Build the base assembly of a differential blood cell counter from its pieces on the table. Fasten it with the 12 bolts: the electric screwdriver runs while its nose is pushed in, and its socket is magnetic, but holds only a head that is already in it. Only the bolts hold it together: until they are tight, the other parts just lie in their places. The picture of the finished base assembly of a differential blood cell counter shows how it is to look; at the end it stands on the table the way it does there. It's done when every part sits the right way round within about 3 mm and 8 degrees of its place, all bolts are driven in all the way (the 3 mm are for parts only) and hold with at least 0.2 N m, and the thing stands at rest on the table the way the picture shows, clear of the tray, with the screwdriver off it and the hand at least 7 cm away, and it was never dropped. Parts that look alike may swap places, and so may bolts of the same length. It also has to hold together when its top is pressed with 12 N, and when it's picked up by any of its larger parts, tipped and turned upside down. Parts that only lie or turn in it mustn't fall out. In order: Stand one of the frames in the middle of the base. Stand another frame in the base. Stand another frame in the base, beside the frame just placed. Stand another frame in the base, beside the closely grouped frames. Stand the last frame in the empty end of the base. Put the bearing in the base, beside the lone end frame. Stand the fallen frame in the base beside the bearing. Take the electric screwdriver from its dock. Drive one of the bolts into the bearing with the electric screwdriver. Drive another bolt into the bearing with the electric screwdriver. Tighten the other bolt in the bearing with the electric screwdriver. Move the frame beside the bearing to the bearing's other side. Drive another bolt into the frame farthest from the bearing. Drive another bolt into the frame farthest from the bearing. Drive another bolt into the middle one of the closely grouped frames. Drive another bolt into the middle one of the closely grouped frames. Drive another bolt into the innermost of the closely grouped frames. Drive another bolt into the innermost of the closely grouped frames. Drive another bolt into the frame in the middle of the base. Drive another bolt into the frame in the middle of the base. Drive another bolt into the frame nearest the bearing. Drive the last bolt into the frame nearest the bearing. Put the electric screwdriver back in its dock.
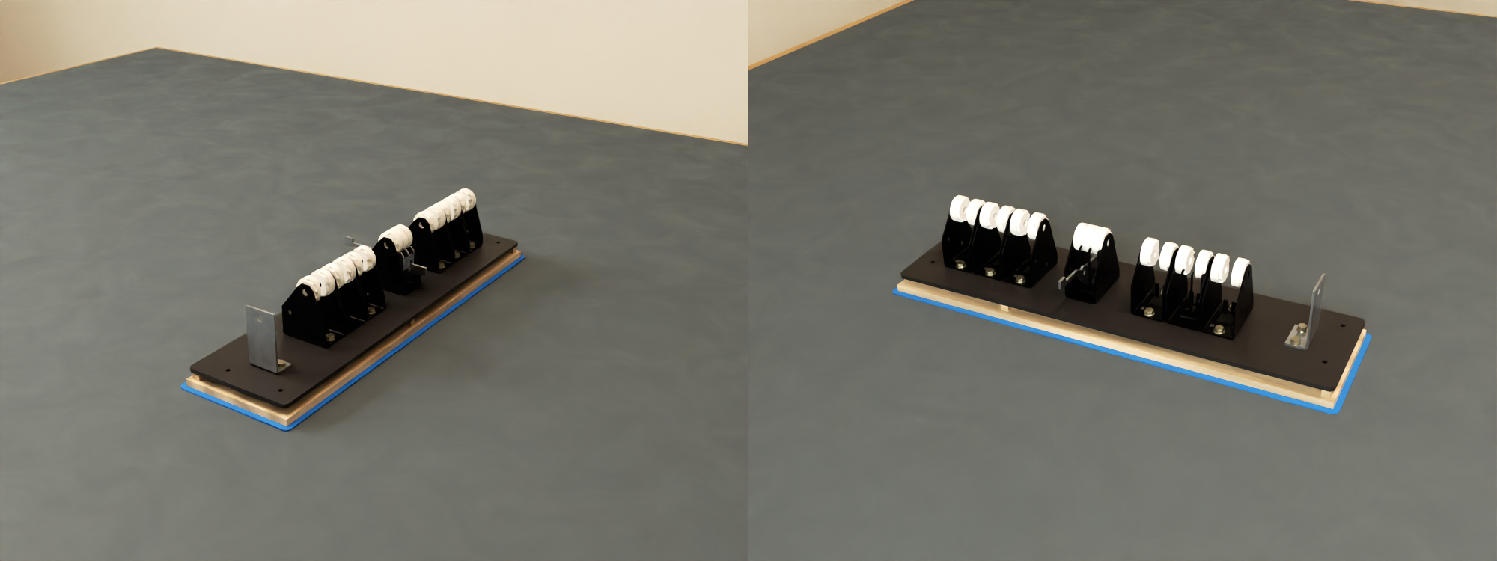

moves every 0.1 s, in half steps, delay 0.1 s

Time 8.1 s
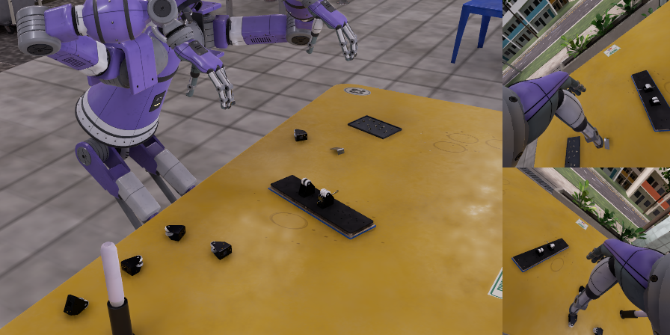C528 R471641606500600499584500446096t515488623i521606624m504606625r487607622e375601613 L548638669500600500416500554096t515512623i521394624m504394625r487393622e534640737

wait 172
R500498500
hold
hold
hold
hold
hold
hold
hold
hold
R498500494
R491498482499504498500
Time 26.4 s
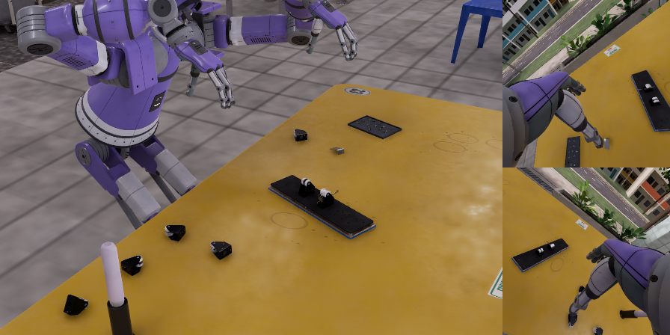C528 R471641606500600499584500446096t515488623i521606624m504606625r487607622e375601613 L548638669500600500416500554096t515512623i521394624m504394625r487393622e534640737

R477498463499508496500
R464500444498512494500
R456508429500514492500e461560486
R451518420500514492500
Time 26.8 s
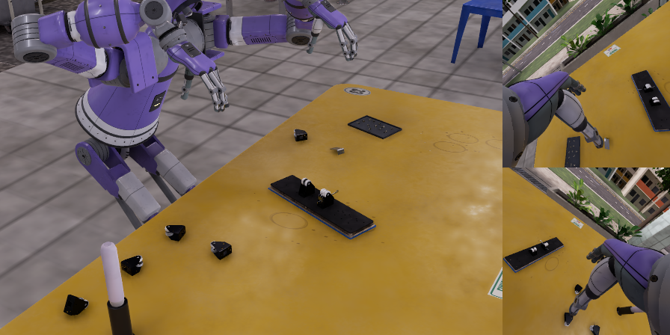C528 R466641597504600499581496441096t515488623i521606624m504606625r487607622e369610610 L548638669500600500416500554096t515512623i521394624m504394625r487393622e534640737

R452530418502512493500
R462544423503510497500
R477560432506508498500
R496568447504502501500e518604468
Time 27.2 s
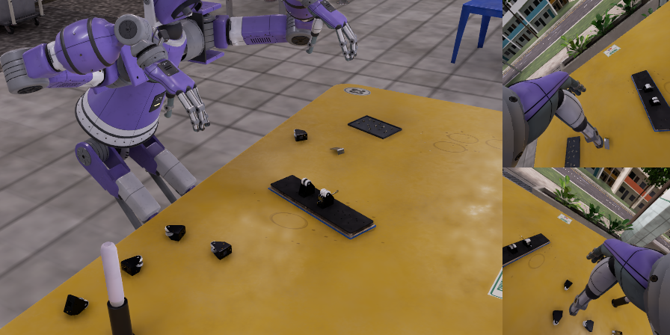C528 R457650580509600501575494434096t515488623i521606624m504606625r487607622e365631605 L548638669500600500416500554096t515512623i521394624m504394625r487393622e534640737

R517568462503496503500e538600467
R535564478502492506500e554588469
R549556490498488507500e565572472 Le500500500
R557542505496486507500e570554474
